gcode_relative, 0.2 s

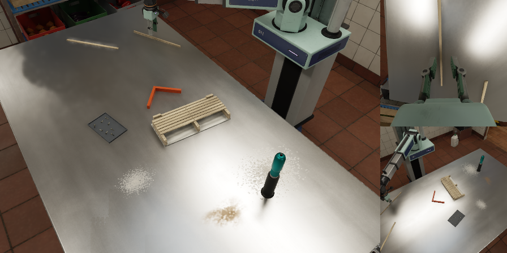R 489 -533 58, -1 -1 -100, 89 46 -1, 33. Base. Camera 1202 821 987, -38 -54 -75, -82 58 0

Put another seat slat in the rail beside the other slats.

G91 G1 X-4.5 Y-10.9 Z-1.8 A0.0 B-0.6 C-1.2 S36.6
